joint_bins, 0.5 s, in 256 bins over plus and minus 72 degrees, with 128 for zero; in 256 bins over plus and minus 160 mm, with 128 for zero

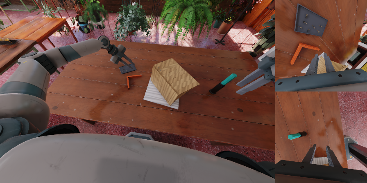R joints 112 79 -101 120 -82 97 -27, 453 -459 258, 0 0 -100, -93 36 0, 44. L joints 70 45 -79 90 105 -55 89, 676 138 118, 11 -66 -74, 79 -40 47, 24. Torso joints 685. Base. Camera 123 9 635, 52 8 -85, 15 -99 0

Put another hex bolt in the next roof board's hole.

128 128 128 128 128 128 128 87 119 134 128 117 140 143 166 48 128 128 128 128
